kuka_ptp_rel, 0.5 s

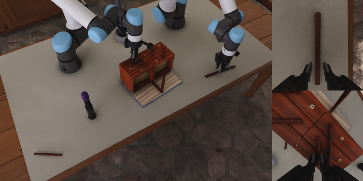R joints 29 -6 119 113 90 -23, 363 -101 194, 0 0 -100, 78 -63 0, 10. L joints -10 19 115 134 90 -107, 591 378 53, -1 0 -100, 99 -13 -1, 31. Camera 1093 -509 1119, -48 27 -83, 49 87 0

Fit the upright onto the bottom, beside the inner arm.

R: PTP_REL {A1 0.00, A2 0.28, A3 0.49, A4 0.76, A5 0.00, A6 0.00}
R: GRIP(5.7)
L: PTP_REL {A1 0.04, A2 2.49, A3 1.06, A4 3.55, A5 0.00, A6 0.04}
